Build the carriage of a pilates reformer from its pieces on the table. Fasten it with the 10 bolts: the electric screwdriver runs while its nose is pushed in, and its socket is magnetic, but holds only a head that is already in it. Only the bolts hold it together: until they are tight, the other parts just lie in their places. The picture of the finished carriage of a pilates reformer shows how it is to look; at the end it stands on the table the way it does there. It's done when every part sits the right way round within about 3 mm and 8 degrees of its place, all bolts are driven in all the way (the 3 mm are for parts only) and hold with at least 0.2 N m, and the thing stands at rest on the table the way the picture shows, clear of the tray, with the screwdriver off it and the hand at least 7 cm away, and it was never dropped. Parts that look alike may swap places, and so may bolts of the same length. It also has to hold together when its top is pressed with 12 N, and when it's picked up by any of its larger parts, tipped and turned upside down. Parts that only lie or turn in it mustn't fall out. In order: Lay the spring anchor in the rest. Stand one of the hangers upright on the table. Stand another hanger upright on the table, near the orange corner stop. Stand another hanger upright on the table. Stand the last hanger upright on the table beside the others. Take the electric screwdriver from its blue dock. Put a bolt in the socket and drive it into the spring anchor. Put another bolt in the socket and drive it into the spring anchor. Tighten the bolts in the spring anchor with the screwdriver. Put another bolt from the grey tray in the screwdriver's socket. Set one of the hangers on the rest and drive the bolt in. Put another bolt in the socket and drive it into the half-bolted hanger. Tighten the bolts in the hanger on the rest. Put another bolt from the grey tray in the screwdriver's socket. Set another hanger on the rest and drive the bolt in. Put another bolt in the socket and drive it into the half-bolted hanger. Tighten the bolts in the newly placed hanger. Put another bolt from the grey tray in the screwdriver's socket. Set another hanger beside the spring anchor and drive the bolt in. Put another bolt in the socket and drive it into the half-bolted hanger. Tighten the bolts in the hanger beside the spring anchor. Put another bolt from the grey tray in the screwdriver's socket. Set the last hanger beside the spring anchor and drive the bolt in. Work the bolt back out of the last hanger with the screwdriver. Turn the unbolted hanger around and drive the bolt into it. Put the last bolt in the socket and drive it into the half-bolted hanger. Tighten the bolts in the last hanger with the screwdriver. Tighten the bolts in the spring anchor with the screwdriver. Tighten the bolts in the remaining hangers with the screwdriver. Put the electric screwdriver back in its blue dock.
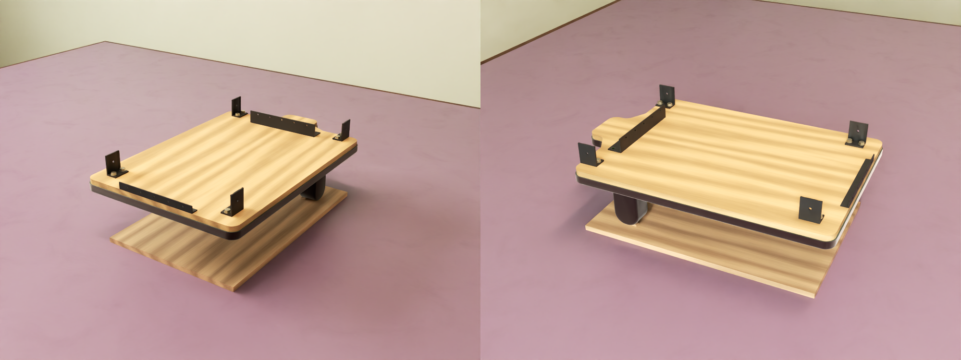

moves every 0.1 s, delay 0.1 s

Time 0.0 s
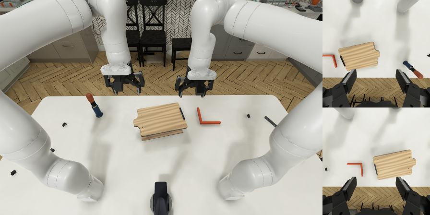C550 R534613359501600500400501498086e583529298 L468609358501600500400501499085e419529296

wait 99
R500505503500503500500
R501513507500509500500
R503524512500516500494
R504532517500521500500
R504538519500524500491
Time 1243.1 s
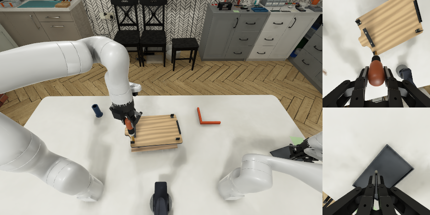C550 R681696323501600500417501555002e669580254 L466632337499600498594500467034e417528284

hold
hold
L501499500
L501501501
L501502501
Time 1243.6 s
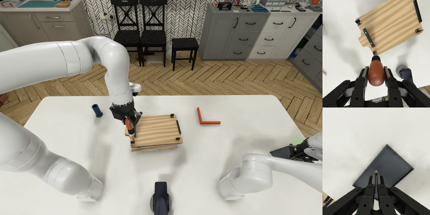C550 R681696323501600500417501555002e669580254 L467633337499600498594500467034e417528284

L501501501
L501501500
L501501500
L501502500
L501502500
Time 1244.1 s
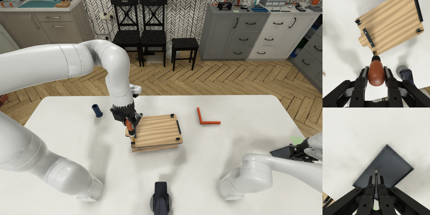C550 R681696323501600500417501555002e669580254 L467635337499600498594500467034e417528284

L501502499
L501502500
L501502501
L501503501
L501502501
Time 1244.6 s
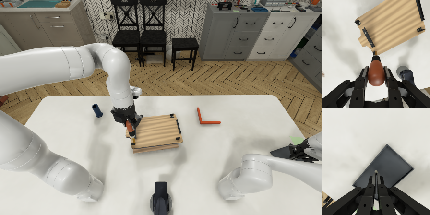C550 R681696323501600500417501555002e669580254 L467637337499600498594500467034e417528285

L500502500
L500502500
L501503500
L501503500
L501502500
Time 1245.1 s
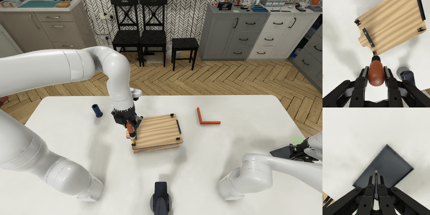C550 R681696323501600500417501555002e669580254 L467639337500600499594500467034e417528285

hold
hold
hold
hold
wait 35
L500499500501503499500
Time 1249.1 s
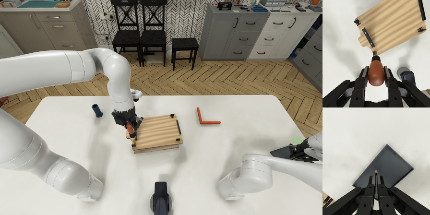C550 R681696323501600500417501555002e669580254 L467640337500600498594500467034e417528286

L500499499
L499498499501497499500
L499498499501493499500
L500497500501499499500
L501496500500504500500
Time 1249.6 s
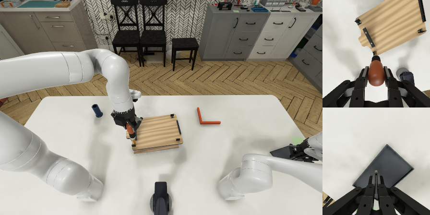C550 R681696323501600500417501555002e669580254 L467640336501600499595499469034e417528284

L501496500500500500500
L500498499500495499500
L499497500500500500500
L500496501500506500500
L499496500500502500500
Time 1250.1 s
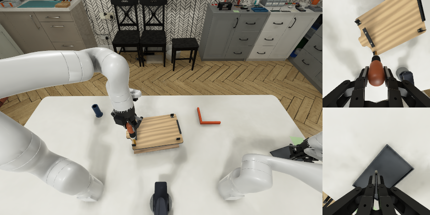C550 R681696323501600500417501555002e669580254 L467639336501600499594499467034e417528284

L499494500500497500500
L499489501500497500500
L499484501
L500482502
L500485502
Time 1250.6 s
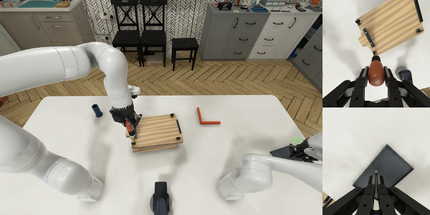C550 R681696323501600500417501555002e669580254 L466635336501600498595499469034e416528282

L501490501
hold
hold
hold
hold
